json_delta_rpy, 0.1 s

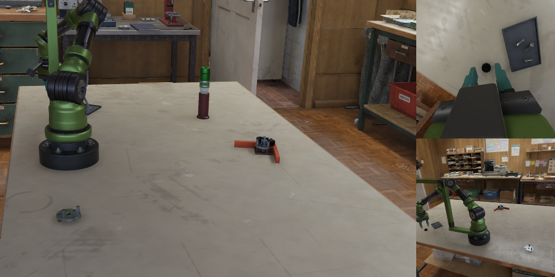R -19 517 52, 17 19 -97, 77 -63 1, 42. Camera -49 -1558 633, 27 90 -34, 96 -27 5

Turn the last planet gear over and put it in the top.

{}
